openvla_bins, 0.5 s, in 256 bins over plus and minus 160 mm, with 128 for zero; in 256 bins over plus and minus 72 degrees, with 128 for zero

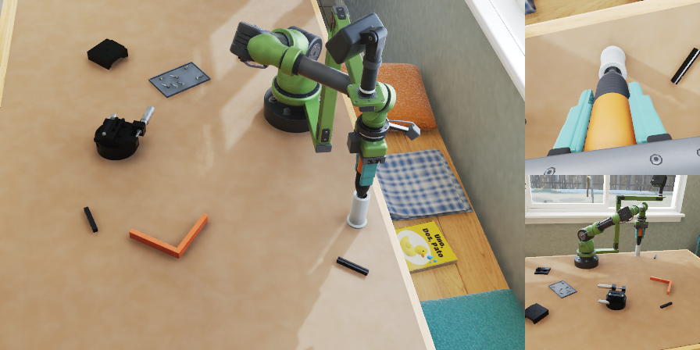R 228 -4 1718, -3 71 71, 14 70 -70, 36. Camera 1354, 4 -71 -70

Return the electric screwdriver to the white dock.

129 132 133 128 127 129 0
